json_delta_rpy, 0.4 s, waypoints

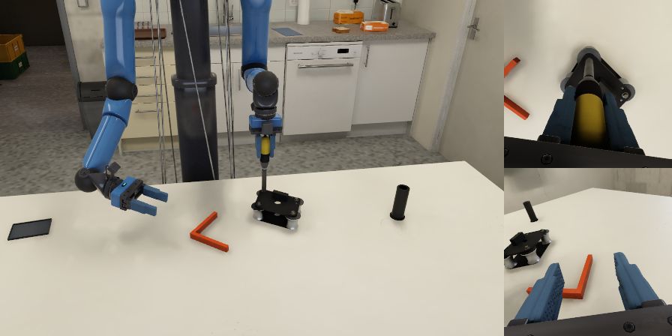R 479 -134 137, 41 89 -19, 91 -42 -1, 60. L 335 201 200, 9 0 -100, 0 100 0, 30. Base. Camera 1479 -25 802, -86 14 -49, 16 99 1

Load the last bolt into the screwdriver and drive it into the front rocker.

{"right": {"position": {"x": 0.5, "y": 0.3, "z": -0.2}, "rotation": {"roll": 0.0, "pitch": 0.1, "yaw": 0.0}}, "left": {"position": {"x": -0.9, "y": 0.6, "z": -5.5}, "rotation": {"roll": -0.1, "pitch": 0.2, "yaw": 0.0}, "grip": 0.00}}
